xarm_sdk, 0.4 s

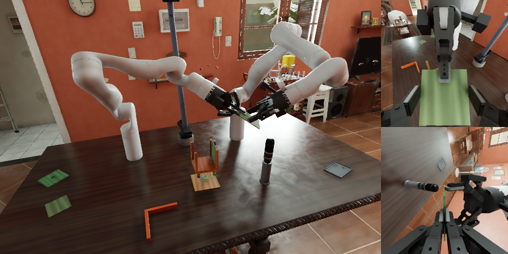R 444 131 351, 41 73 -55, 27 47 84, 2. L 465 169 340, -42 -73 -54, -87 50 0, 85. Camera 1140 -254 665, -87 22 -43, 27 96 -5
right.set_servo_cartesian([443.5, 130.7, 351.4, 123.1, -0.4, 150.4])
right.set_gripper_position(23)
left.set_servo_cartesian([465.3, 168.9, 339.6, -180.0, -57.3, -120.0])
left.set_gripper_position(847)

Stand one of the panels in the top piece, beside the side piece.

right.set_servo_cartesian([443.5, 130.7, 351.4, 123.1, -0.4, 150.3])
right.set_gripper_position(0)
left.set_servo_cartesian([465.9, 169.7, 339.6, -179.9, -57.2, -120.1])
left.set_gripper_position(850)
